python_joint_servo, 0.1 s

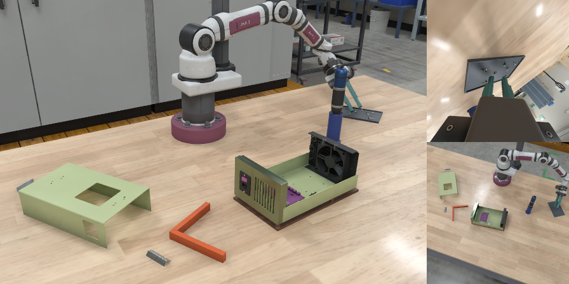R joints -96 74 55 -77 81 -30, 131 532 28, 76 1 -65, 48 66 57, 17. Camera 1120 -579 583, -78 44 -44, 49 87 0
arm.servo_j([-1.673, 1.298, 0.960, -1.350, 1.413, -0.517])
arm.gripper.move(0.017)

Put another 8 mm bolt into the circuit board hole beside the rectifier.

arm.servo_j([-1.693, 1.299, 1.005, -1.429, 1.409, -0.592])
